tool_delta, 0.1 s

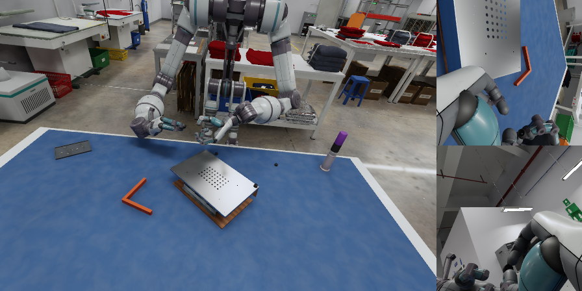R -102 511 799, 100 7 -4, 1 -64 -77, 2, tips 24 41 134, 28 71 135, 9 55 81. L -53 515 803, -100 -6 4, 7 -76 65, 14, tips 24 -34 133, 26 -82 135, 9 -54 93. Base. Camera 1461, 6 60 80, 100 -10 0

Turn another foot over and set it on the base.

R500500500500500500499t501505498i500496499m500500500 L500500500500500500501t500500500i500500500m500500500 B500500500
